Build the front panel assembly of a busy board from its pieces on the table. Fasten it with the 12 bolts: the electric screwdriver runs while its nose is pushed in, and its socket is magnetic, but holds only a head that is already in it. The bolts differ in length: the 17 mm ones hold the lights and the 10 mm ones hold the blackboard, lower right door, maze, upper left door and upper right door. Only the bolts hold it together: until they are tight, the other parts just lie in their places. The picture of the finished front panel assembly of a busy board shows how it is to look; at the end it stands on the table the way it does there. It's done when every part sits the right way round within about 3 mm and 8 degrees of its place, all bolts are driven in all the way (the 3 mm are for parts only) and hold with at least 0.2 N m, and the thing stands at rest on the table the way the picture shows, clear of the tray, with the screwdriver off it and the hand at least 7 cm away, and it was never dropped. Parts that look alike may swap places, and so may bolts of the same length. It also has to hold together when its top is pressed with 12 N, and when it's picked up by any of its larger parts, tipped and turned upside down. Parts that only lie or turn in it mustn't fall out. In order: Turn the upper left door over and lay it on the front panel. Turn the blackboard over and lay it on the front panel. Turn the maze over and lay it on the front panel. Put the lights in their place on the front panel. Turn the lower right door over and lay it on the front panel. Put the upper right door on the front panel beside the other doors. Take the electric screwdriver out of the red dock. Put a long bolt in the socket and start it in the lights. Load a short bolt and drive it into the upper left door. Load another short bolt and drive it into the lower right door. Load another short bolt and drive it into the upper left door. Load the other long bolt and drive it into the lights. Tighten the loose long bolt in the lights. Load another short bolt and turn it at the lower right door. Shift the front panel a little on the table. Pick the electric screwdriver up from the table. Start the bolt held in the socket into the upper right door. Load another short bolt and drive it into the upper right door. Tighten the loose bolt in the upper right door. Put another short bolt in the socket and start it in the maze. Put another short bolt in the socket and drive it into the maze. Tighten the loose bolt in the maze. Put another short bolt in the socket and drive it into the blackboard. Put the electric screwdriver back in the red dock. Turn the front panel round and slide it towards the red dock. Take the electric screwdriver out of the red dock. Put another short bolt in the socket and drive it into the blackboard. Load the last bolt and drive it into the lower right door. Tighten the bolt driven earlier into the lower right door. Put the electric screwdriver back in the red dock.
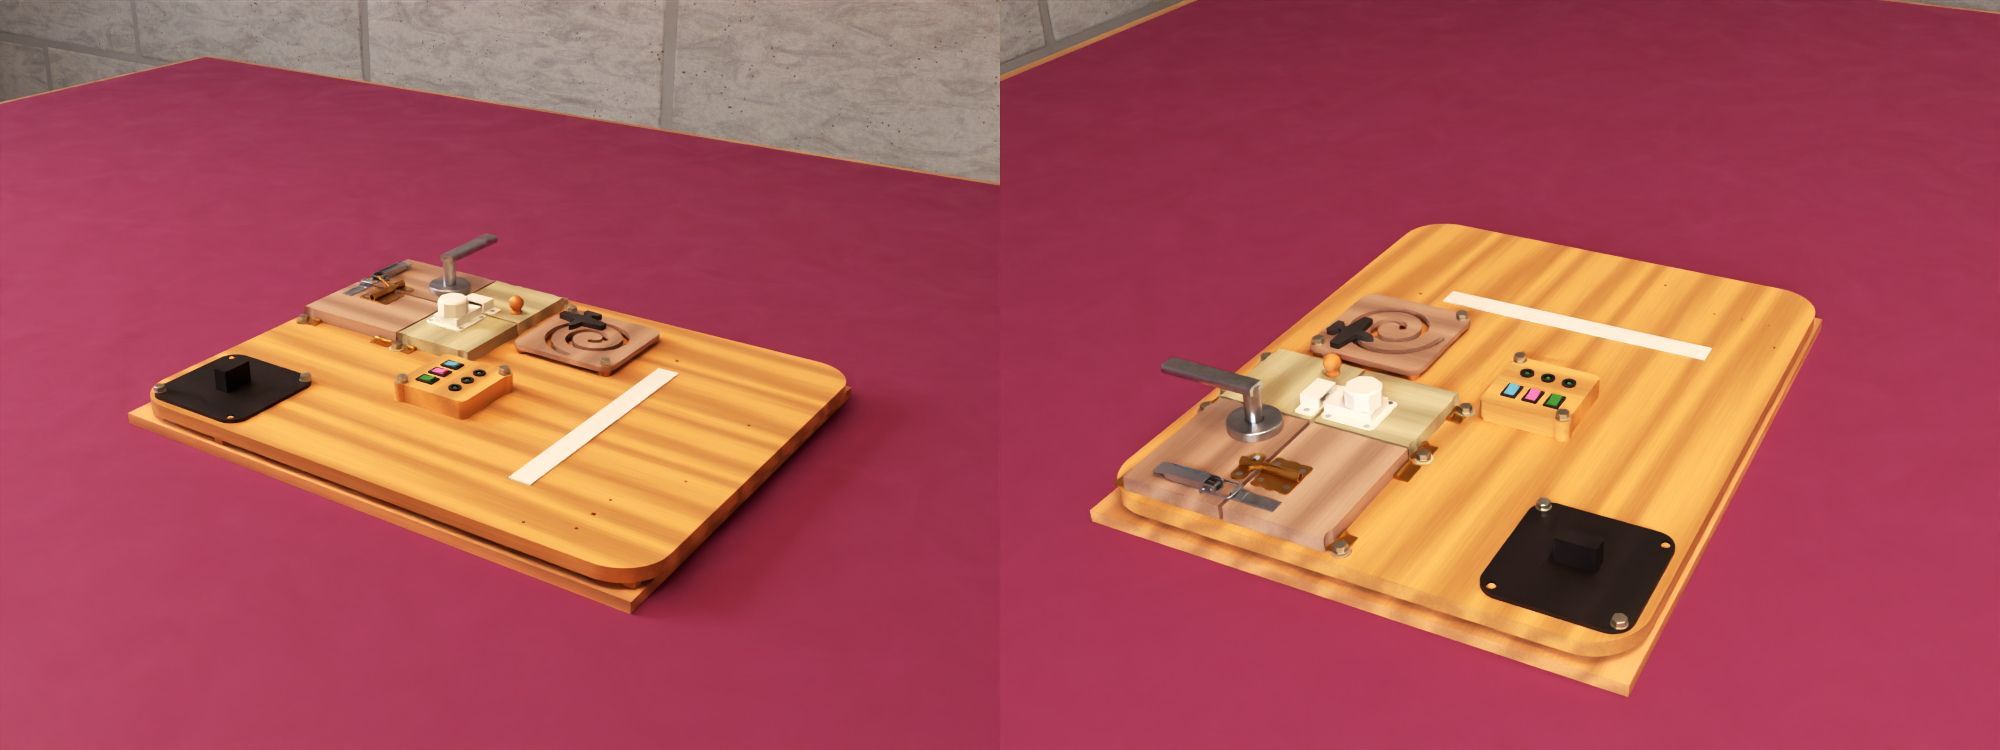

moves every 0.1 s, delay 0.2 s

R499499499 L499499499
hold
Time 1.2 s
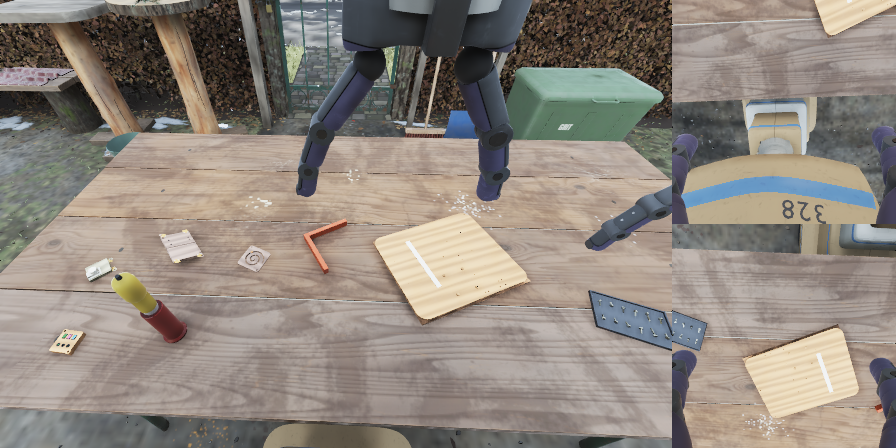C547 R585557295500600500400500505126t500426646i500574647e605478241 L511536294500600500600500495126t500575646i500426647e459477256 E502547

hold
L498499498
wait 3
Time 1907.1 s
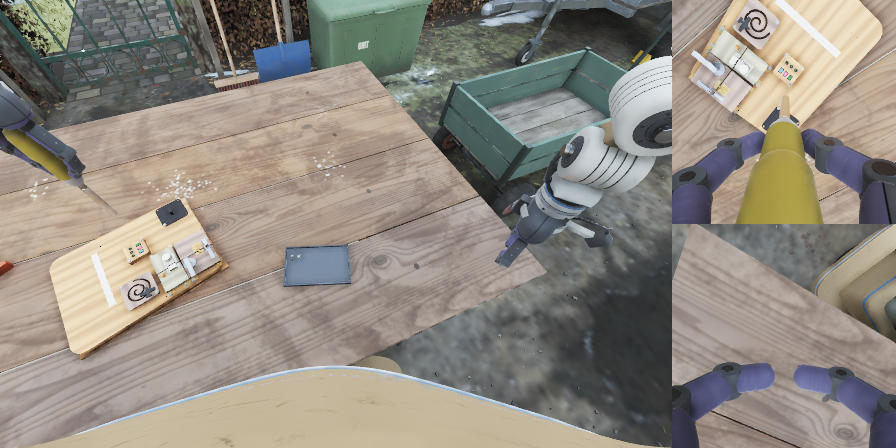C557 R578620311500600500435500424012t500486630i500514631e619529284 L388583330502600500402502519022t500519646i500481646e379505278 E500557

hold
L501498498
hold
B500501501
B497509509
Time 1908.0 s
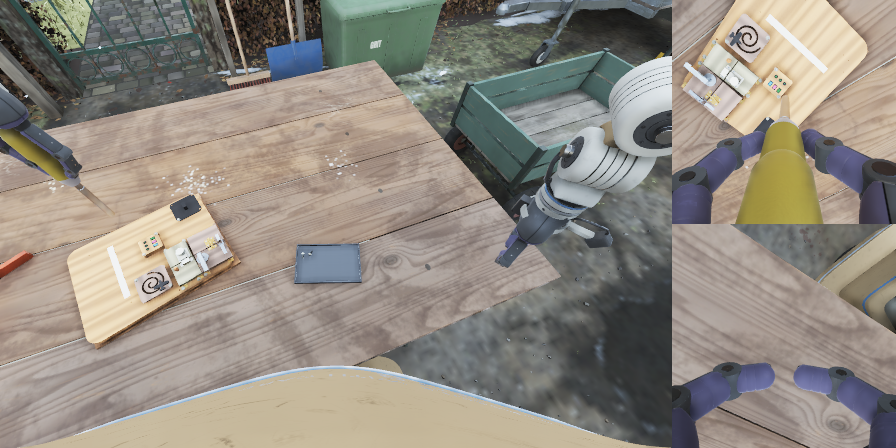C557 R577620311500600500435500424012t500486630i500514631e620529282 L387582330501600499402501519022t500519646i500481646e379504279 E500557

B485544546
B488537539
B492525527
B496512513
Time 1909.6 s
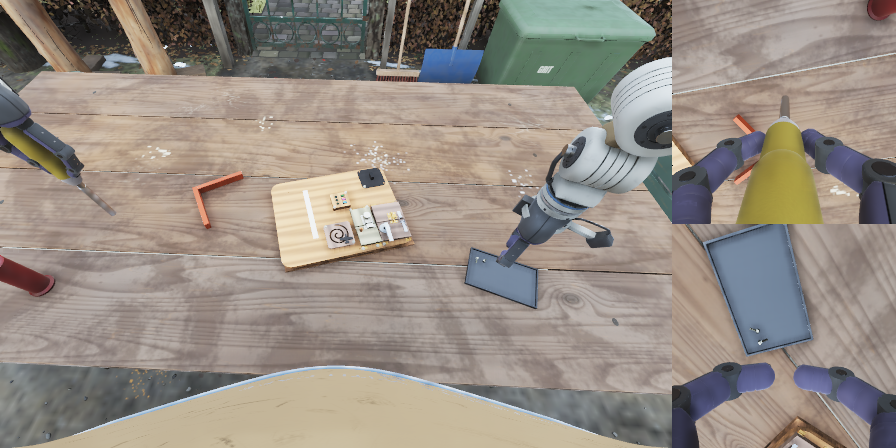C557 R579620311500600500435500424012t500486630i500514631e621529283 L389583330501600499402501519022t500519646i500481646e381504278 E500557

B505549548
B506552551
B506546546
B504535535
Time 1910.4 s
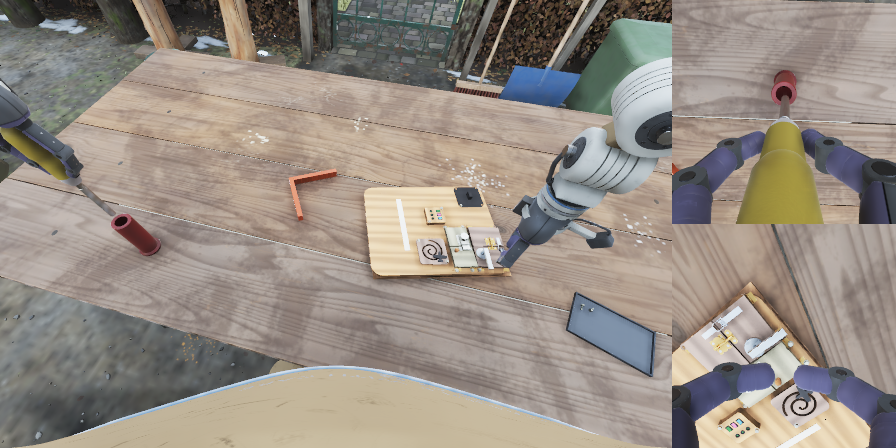C557 R580620311501600500435500424012t500486630i500514631e622529283 L389583330502600499402502519022t500519646i500481646e381504277 E500557

hold
hold
hold
hold
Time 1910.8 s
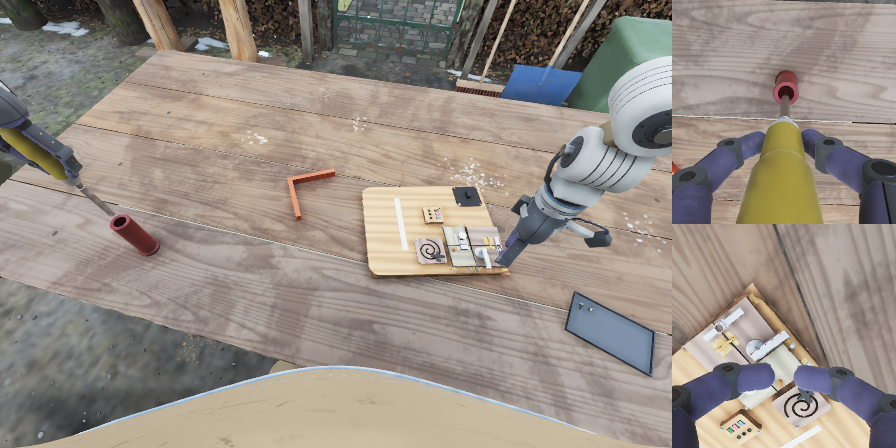C557 R578620311500600500435500424012t500486630i500514631e619529284 L387583330501600499402501519022t500519646i500481646e379504278 E500557

hold
hold
hold
hold
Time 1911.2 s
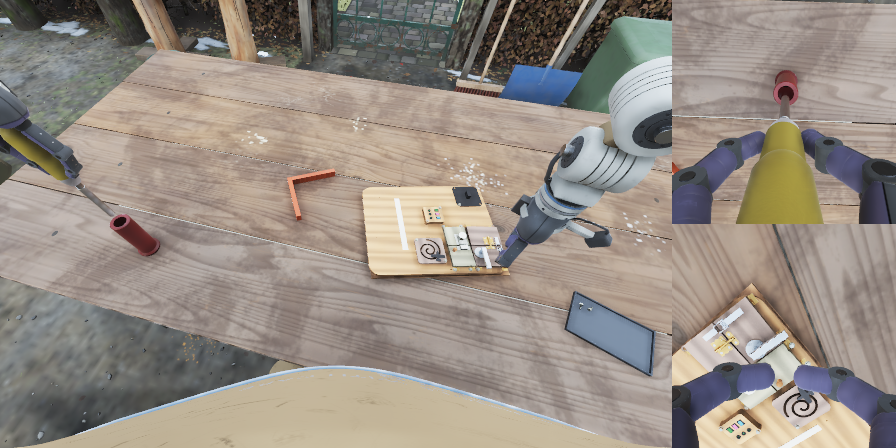C557 R578620311500600500435500424012t500486630i500514631e619529284 L388583330501600499402501519022t500519646i500481646e379504278 E500557

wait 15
Li500543472
hold
hold
hold
hold
L501500499
L501503498
L501509498
L501514498
L501522499
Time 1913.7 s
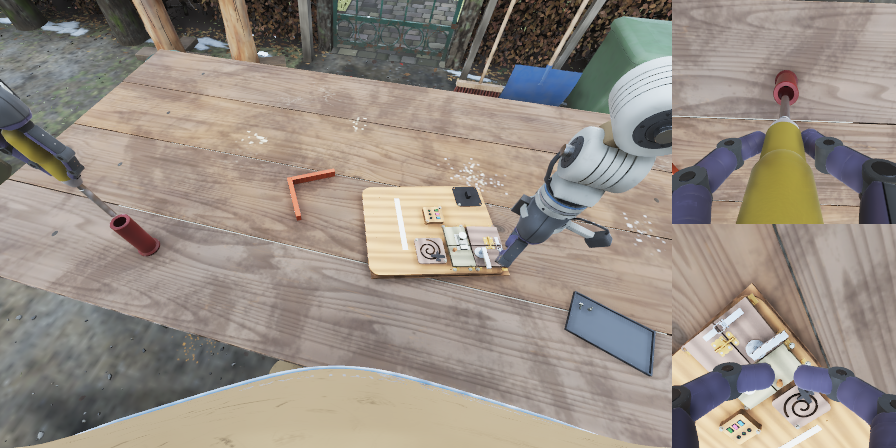C557 R578620311500600500435500424012t500486630i500514631e619529284 L388584330501600499402501519022t500519646i500481646e379505278 E500557

L501528499500501501500
L500530499
L500531499
L500529498
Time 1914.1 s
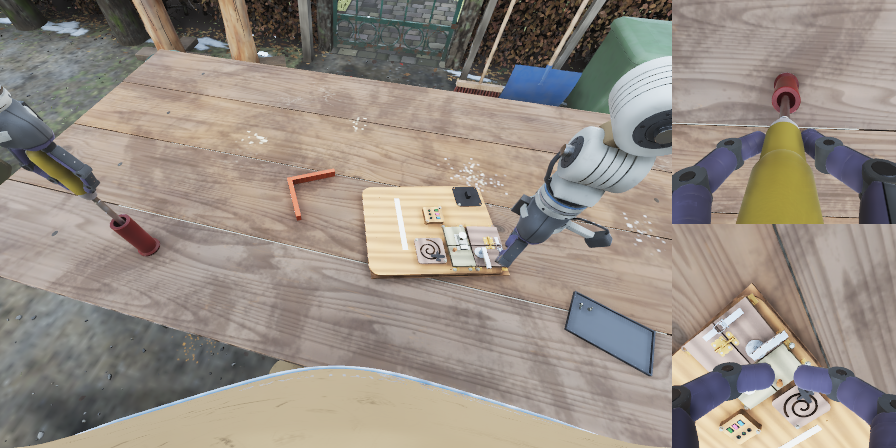C557 R578620311500600500435500424012t500486630i500514631e619529284 L388592330501600499402501519022t500519646i500481646e377510279 E500557

L500524498
L500517498
L501511499
L501506499
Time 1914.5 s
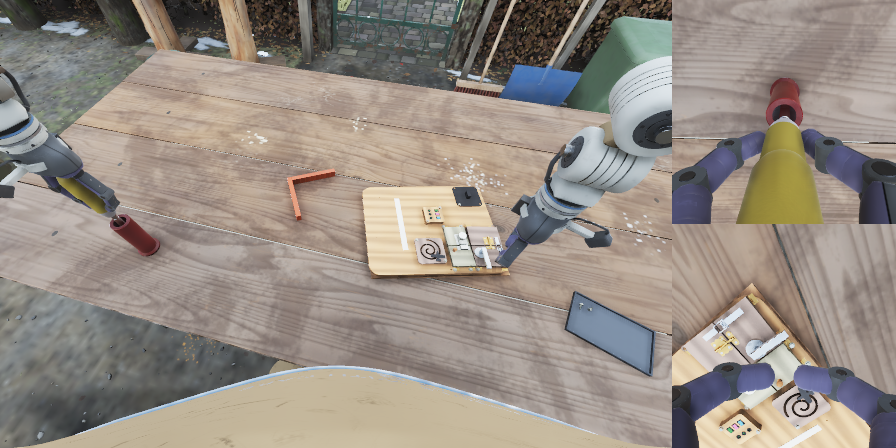C557 R578620311500600500435500424012t500486630i500514631e619529284 L388607330500600499402500520022t500519646i500481646e376517281 E500557

L501502499
hold
hold
hold
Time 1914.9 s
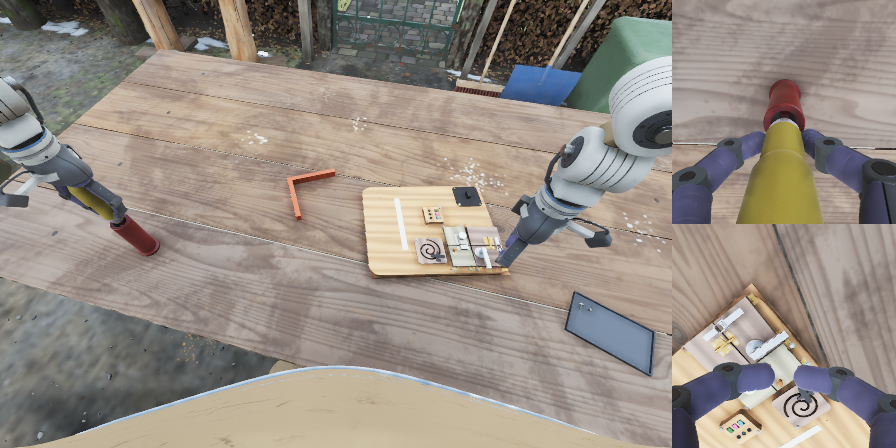C557 R578620311500600500435500424012t500486630i500514631e619529284 L388612330500600499402500520022t500519646i500481646e376519282 E500557

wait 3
L501499499
L501500499
L501501499e500507502
L500501499
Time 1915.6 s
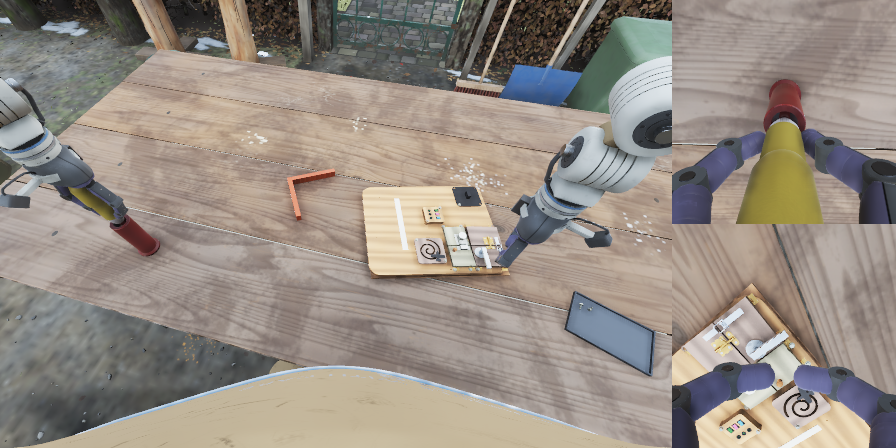C557 R578620311500600500435500424012t500486630i500514631e619529284 L388612330500600499402500520022t500519646i500481646e376519282 E500557

L500502498
L501502498e500507502
L501502498
L500502499
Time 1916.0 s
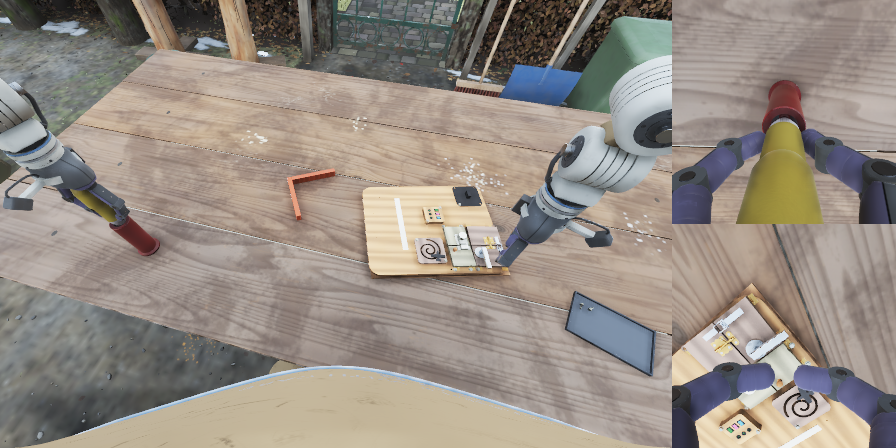C557 R578620311500600500435500424012t500486630i500514631e619529284 L388614330500600499402500520022t500519646i500481646e376521282 E500557

L501501499
L501498499
hold
hold
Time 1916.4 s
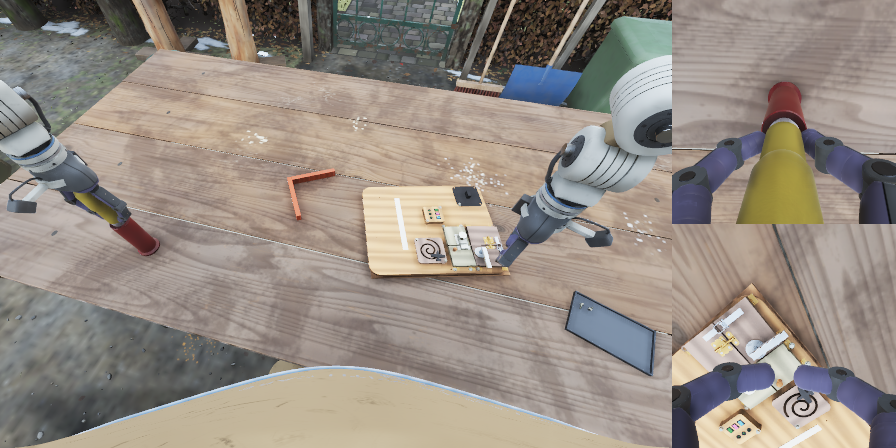C557 R578620311500600500435500424012t500486630i500514631e619529284 L388615330500600499402500520022t500519646i500481646e375523282 E500557

L501497499
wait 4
L501498499t500479491i500531484
Lt500495499i500508498
Lt500502500i500499500
Li500498500
hold
hold
Lt500506500i500494500
Lt500507500
hold
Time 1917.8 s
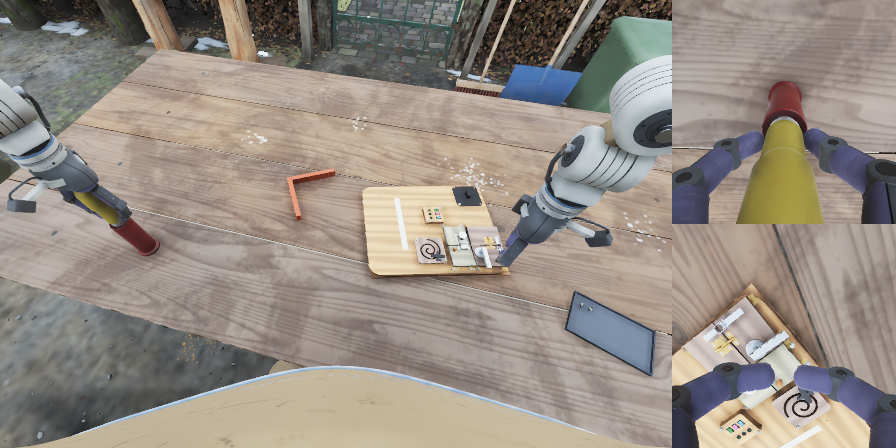C557 R578620311500600500435500424012t500486630i500514631e619529284 L388615330500600499402500520028t500522646i500478646e375523282 E500557

Lt500502500
Lt500505500i500494500
hold
hold
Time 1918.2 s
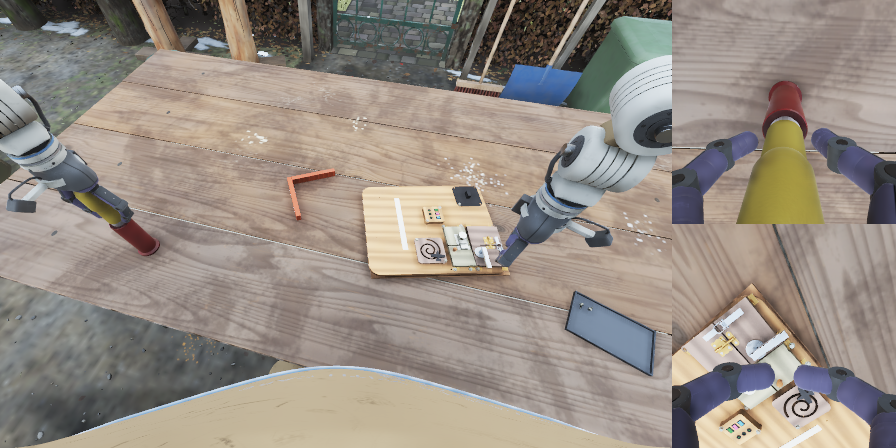C557 R578620311500600500435500424012t500486630i500514631e619529284 L388615330500600499402500520040t500529646i500472647e375523282 E500557

hold
Lt500502500i500498500
hold
L500497499t500501500
L500490499
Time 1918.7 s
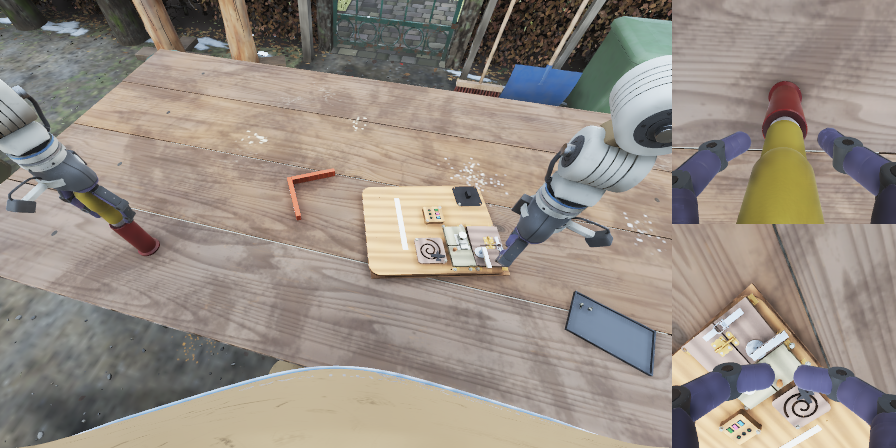C557 R578620311500600500435500424012t500486630i500514631e619529284 L388615330500600499402500520051t500534646i500467647e375523282 E500557

L501481499
L501470499
L501462499
L501459499e507478499
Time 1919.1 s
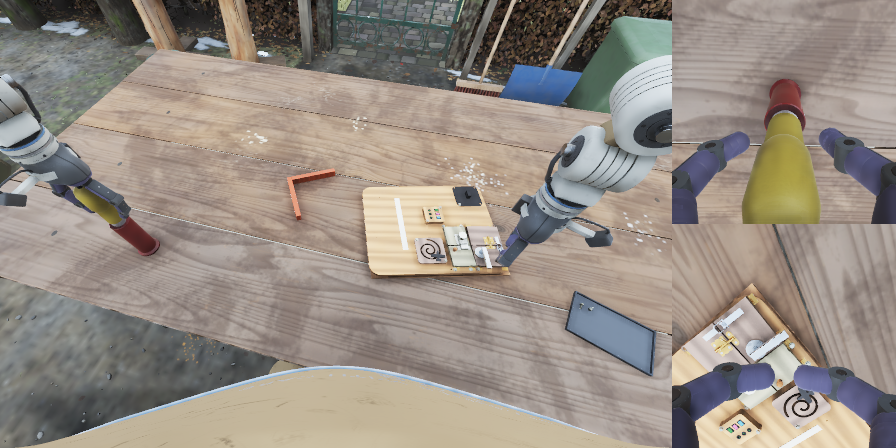C557 R578620311500600500435500424012t500486630i500514631e619529284 L388609330500600499402500520052t500535646i500466647e375521281 E500557

L501458499e510473499
L501458499
L501462499e513475499
L501470499
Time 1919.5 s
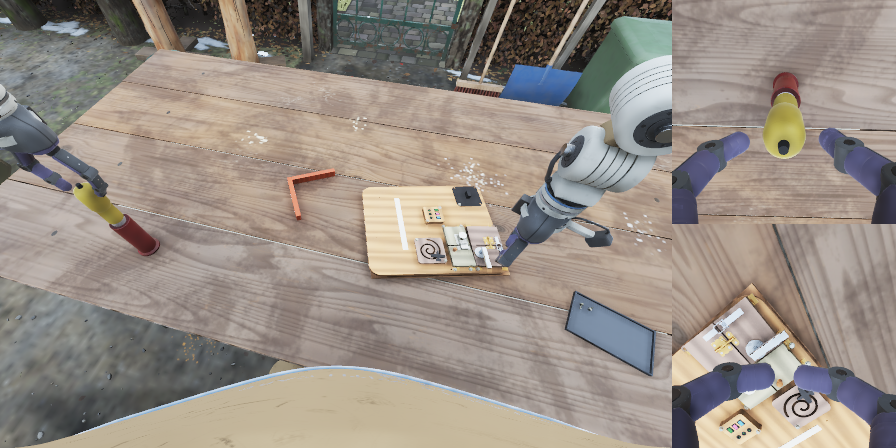C557 R578620311500600500435500424012t500486630i500514631e619529284 L388592330500600499402500520052t500535646i500466647e376512279 E500557

L501480499e510486501
L501490499
hold
hold
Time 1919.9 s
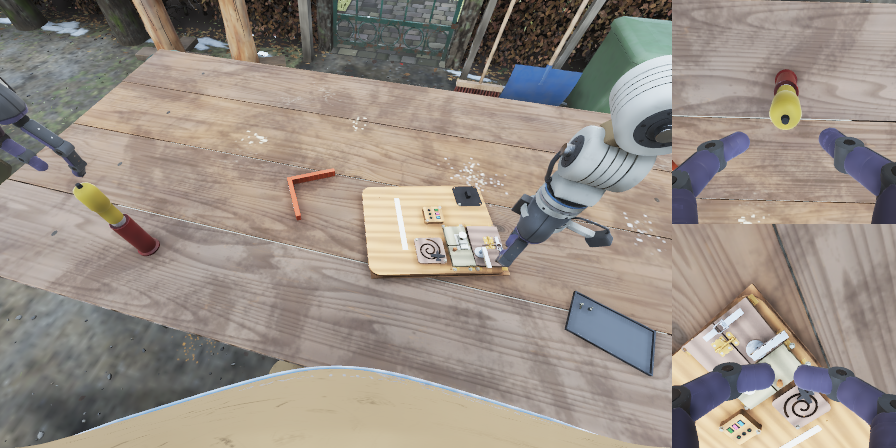C557 R578620311500600500435500424012t500486630i500514631e619529284 L388581330500600499402501520052t500535646i500466647e380503278 E500557

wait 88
Rt500499501i500501501
Rt500489509i500511509
Rt500470517i500532518
Rt500453515i500550515
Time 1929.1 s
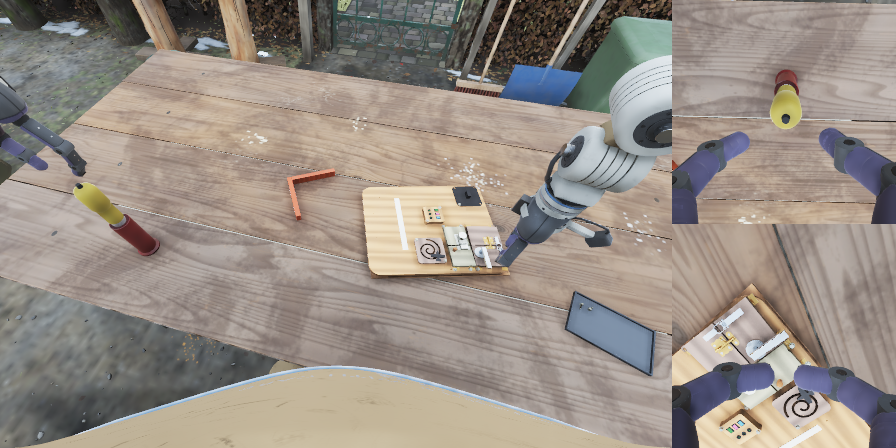C557 R578620311500600500435500424012t500485630i500514631e619529284 L388581330500600499402500520052t500535646i500466647e380503278 E500557

Rt500454506i500547506
Rt500470499i500531498
Rt500485497
Rt500495499i500505499
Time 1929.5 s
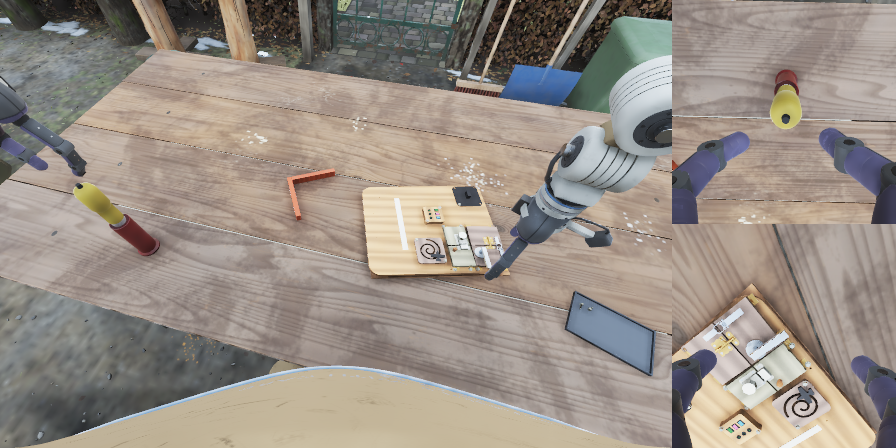C557 R578620311500600500435500424114t500434648i500565649e619529284 L388581330500600499402500520052t500535646i500466647e380503278 E500557

Rt500498500
hold
hold
Rt500503500i500497500 Lt500499500i500501500
R498499503501498501500t500506502i500491503 L505497499501502500500
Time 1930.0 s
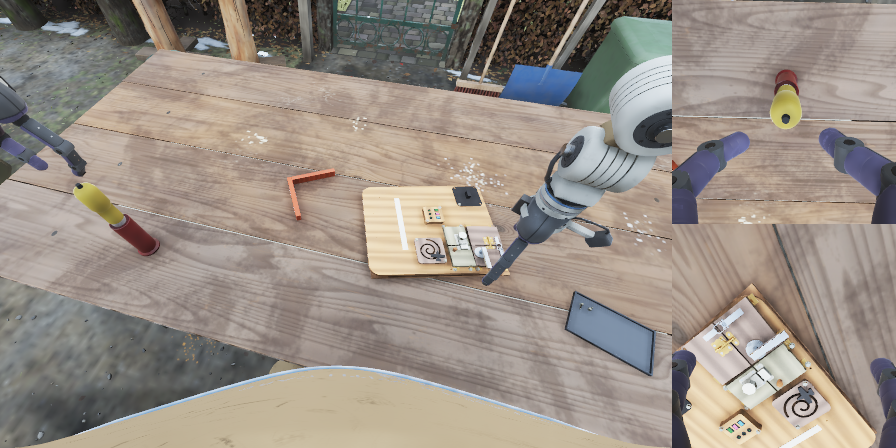C557 R578620311500600500435500424126t500425646i500574647e619529284 L388581330500600499402500520052t500535646i500466647e380503278 E500557

R496500508501495501500t500513504i500480505 L511495500501504500500t500497500i500503500
R493502516502491502500t500524505i500464505 L522495502502508500500t500494499i500508499
R490504524503487503500t500528503i500458501 L532496504504513501500t500487497i500519496
R487505530504484503500t500525500i500462497 L541497506505516501500t500478493i500531489
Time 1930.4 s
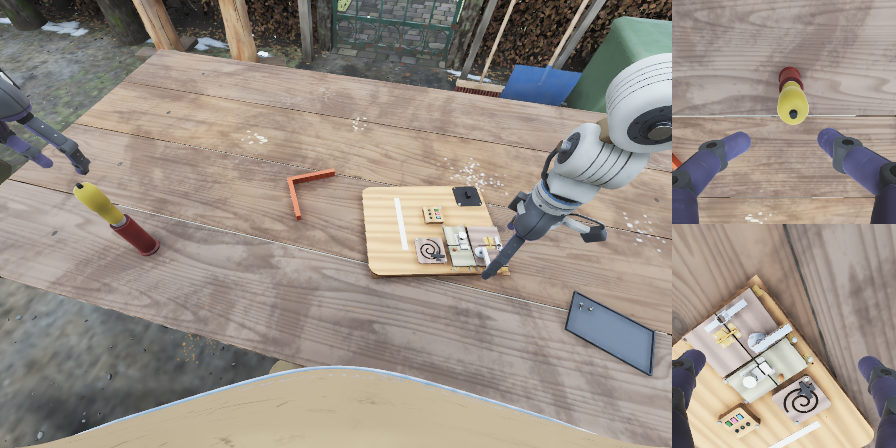C557 R577620314499600501439500421109t500435649i500561650e618529285 L391580331500600500403500524048t500533646i500468647e381502278 E500557

R485505532505483503500t500519496i500473493 L546498508505519501500t500474491i500535485e517493511
R484505533505482503500t500492496i500517496 L548499508505520501500t500483495i500522492
R484505534506482503500t500480496i500516498 L549499507506520501500t500509506i500484509
R484505535507482503500t500491497i500516499 L549499506506520501500t500511506
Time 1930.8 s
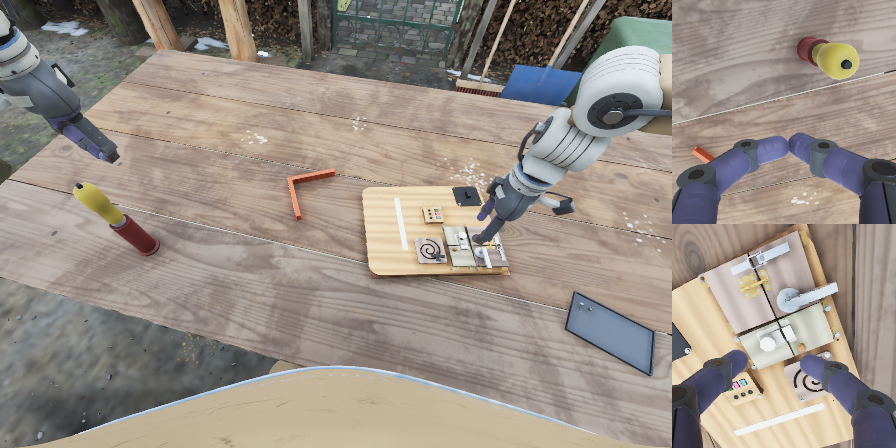C557 R572623325494600505456502410040t500464650i500520649e613531289 L407580334499600506411496545000t500511640i500496638e385500281 E500557

R484505534507482502500t500509498i500499499 L548499506505520501500t500506504i500487507
R484505535507482502500i500494499 L549498507505520501500i500501501
R484504534508483502500t500512500i500490500 L547499507506519501500t500493498i500513496e528495512
R484505534508483501500t500512500i500488500 L547499507506520501500t500484493i500525488
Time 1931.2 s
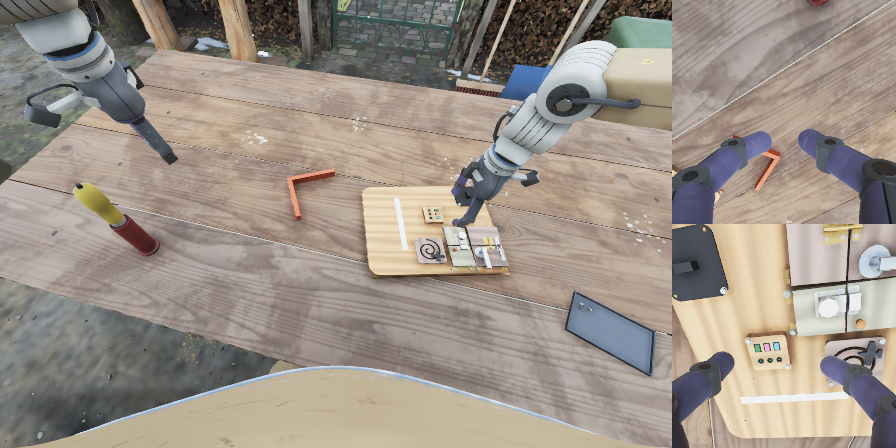C557 R564626343487599511486509401060t500458646i500534647e604533295 L431580338500599516431489571019t500518646i500483646e394498286 E500557

R484505534508483500500t500512500i500488500 L547499507506520501500t500480490i500529484
R484504532508484500500t500512500i500488500 L546500507506519501500t500479489i500528482
R485504528508485500500t500505500i500495500 L544502507506518501500i500525484
R489503521506489500500t500505500i500495500 L537511505504515501500i500524485
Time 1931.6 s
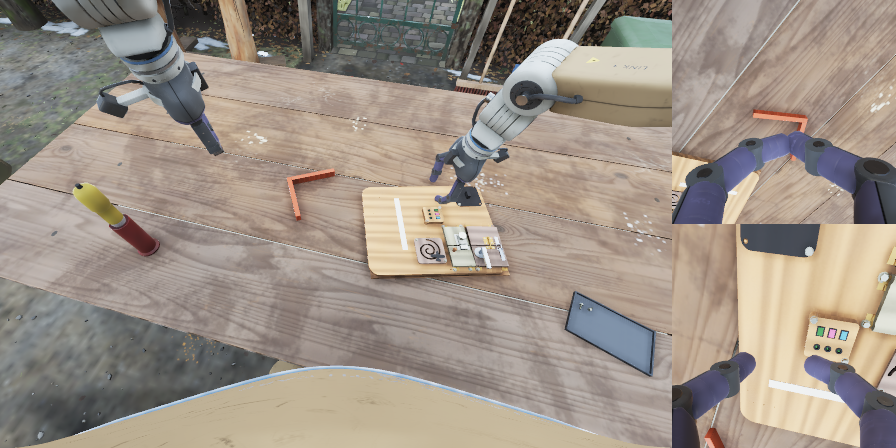C557 R557629358482597516511518402033t500472646i500521647e592536300 L451580341503597523455481587000t500509642i500498640e407496291 E500557

R493501513504493500500t500505500i500495500 L527521503503511501500t500478488i500528481
R497500506503497500500i500495500 L514533501502506501500t500478487i500529480
R499499501t500505500i500495500 L504541499502502500500t500477487i500530479e506523513
R499498499501500500500t500505500i500495500 L500545498501501499500t500477486
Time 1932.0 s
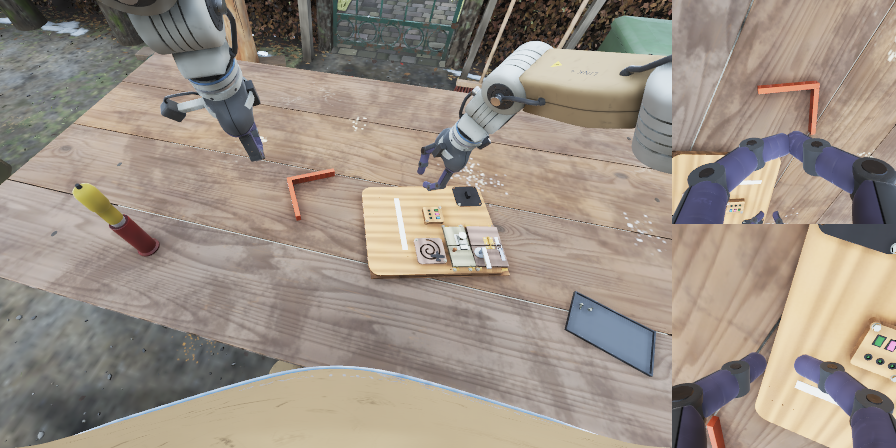C557 R553630366479596520525525406020t500479646i500516647e583539303 L465585344506596527472475593000t500509643i500499641e418499295 E500557

Rt500505500i500495500 L499547499
Rt500505500i500494500 L499548499i500530478
Rt500505500i500494500 L499546498
Rt500505500 L499544498e502538509
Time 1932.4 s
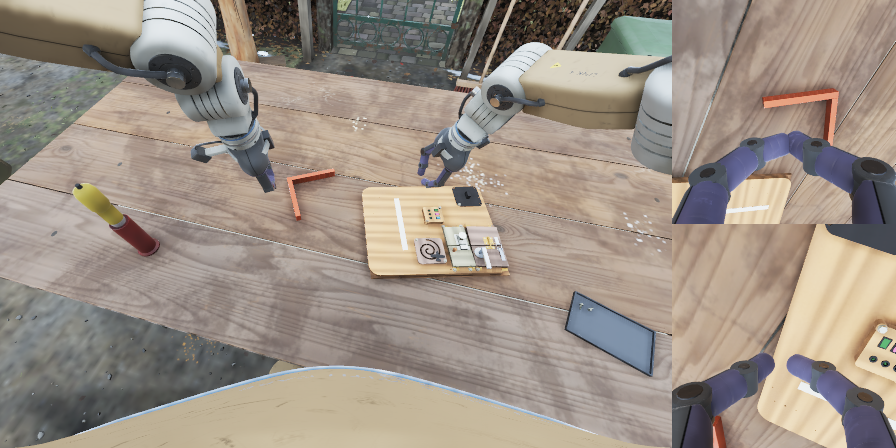C557 R553630367479596521525526407007t500485646i500509647e583539303 L466608344506596528475475593000t500508643i500499641e420510301 E500557

Rt500505500 L499541499
Rt500505500 L499529499
Rt500501500i500498499 L500518499e501519502
Rt500508496i500488494e494499501 L500508498
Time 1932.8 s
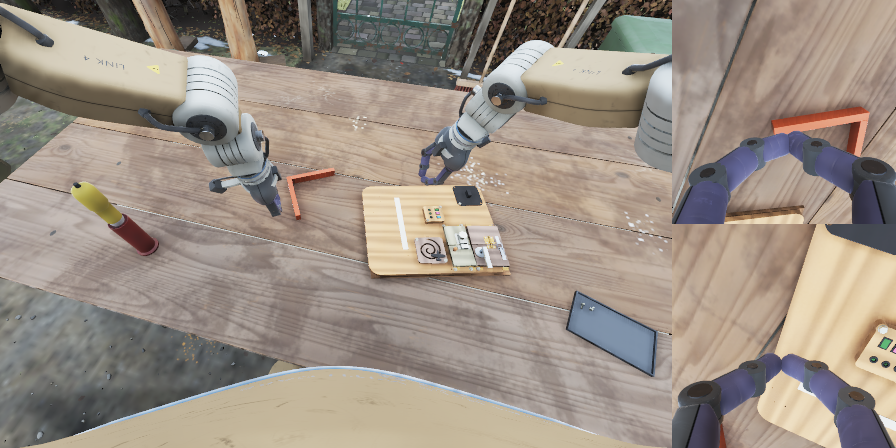C557 R553629367479596521525526407000t500491646i500505647e583539303 L466626344506596528474475593000t500508643i500499641e422524305 E500557

Rt500518490i500474484 L499501498e499506501
Rt500527483i500462471
Rt500529481i500459467 L499501498
hold
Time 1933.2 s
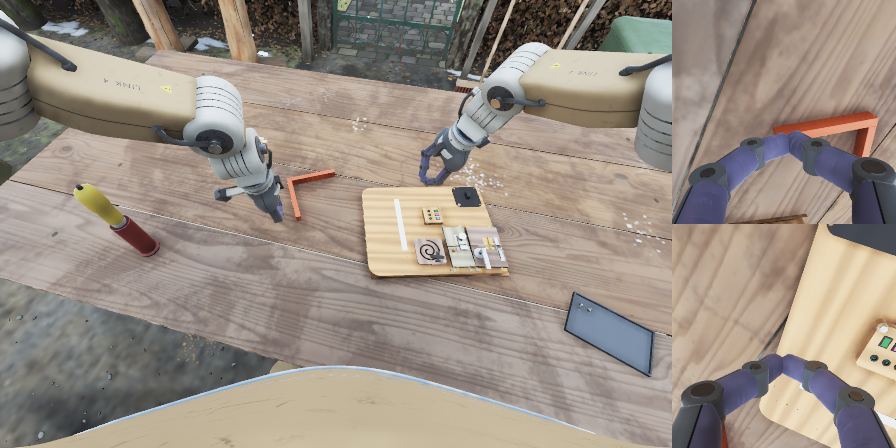C557 R553630367479595521525526407000t500493646i500504646e582539303 L466630344507596528474474593000t500508643i500499641e422530305 E500557

R500498498
B500498495
B499494482
B497488465
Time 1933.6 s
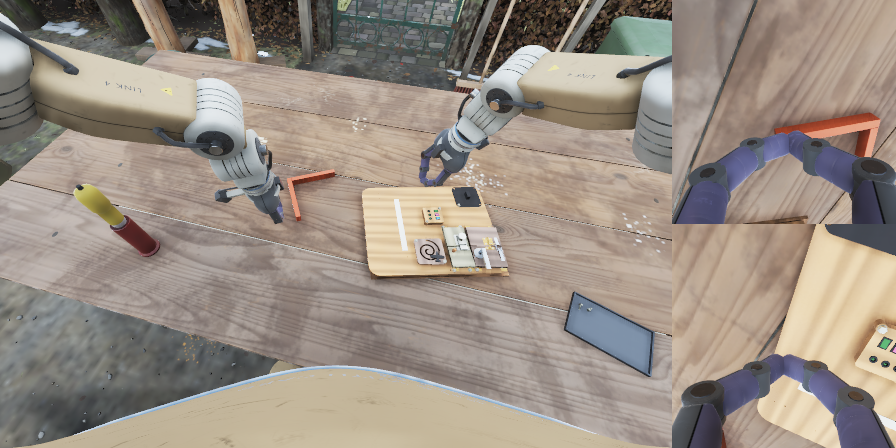C557 R553631367479596521525526407000t500494645i500504646e582539303 L466631344507596528474474593000t500508643i500499641e421531305 E500557

B496483450
B496481442
B495481441
B496483447
